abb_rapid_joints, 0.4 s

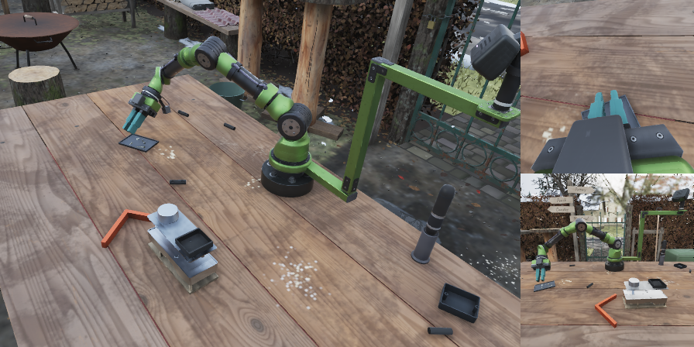R joints 56 57 -25 74 47 92 -152, 328 -453 66, 72 23 -65, 30 -96 0, 14. Camera 760 763 756, -53 -63 -56, -79 60 7
MoveAbsJ [56.4,56.8,-25.4,73.6,47.3,91.8,-152.1], vmax, fine, tool0;
g_MoveTo 14.5;

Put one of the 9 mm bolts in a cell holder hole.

MoveAbsJ [56.7,60.2,-26.6,71.9,49.3,93.7,-155.0], vmax, fine, tool0;
